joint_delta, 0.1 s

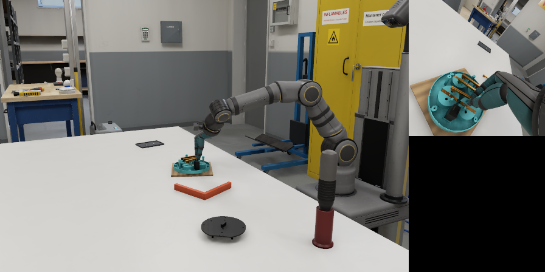R joints 10 27 -3 79 -37 63 97, 545 -199 53, 18 1 -98, -5 -100 -2, 0, tips 13 32 105, 14 46 106, 5 37 55. Torso joints 310. Base. Camera 1053 1020 448, -39 -89 -23, -92 40 -1

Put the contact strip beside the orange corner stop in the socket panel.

R454483478556405469548501t501509497i501492497m500500500 B500500500
